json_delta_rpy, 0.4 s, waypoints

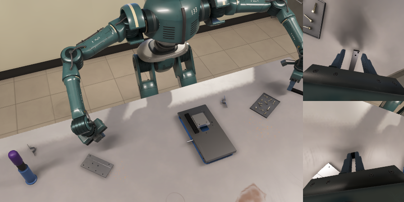R 385 -492 67, -30 30 -90, -26 89 38, 11. L 411 544 40, 0 -1 -100, -61 80 0, 50. Base. Camera 1117 -523 1091, -62 23 -75, 36 93 0

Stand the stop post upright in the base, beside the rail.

{"right": {"position": {"x": 37.9, "y": 122.8, "z": 9.2}, "rotation": {"roll": 17.1, "pitch": -15.7, "yaw": 10.4}, "grip": 0.00}, "base": {"forward": -0.1, "left": 0.2, "turn_left": 0.0}}
